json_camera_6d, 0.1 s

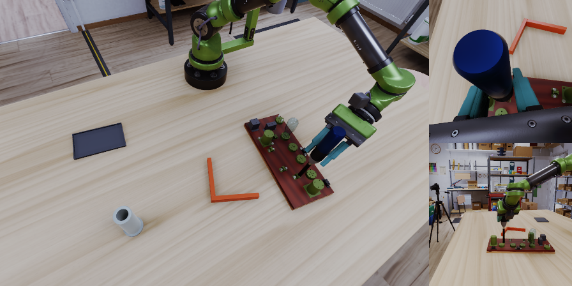R 251 29 538, -64 72 25, -61 -68 40, 36. Camera 588, 7 -56 -83
{"arm": {"position": [0.251, 0.029, 0.538], "rotation": [-0.462, -0.104, -0.881, -0.610, -0.683, 0.401], "gripper": 0.036}}

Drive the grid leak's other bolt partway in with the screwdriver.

{"arm": {"position": [0.251, 0.029, 0.538], "rotation": [-0.462, -0.104, -0.881, -0.609, -0.685, 0.400], "gripper": 0.001}}
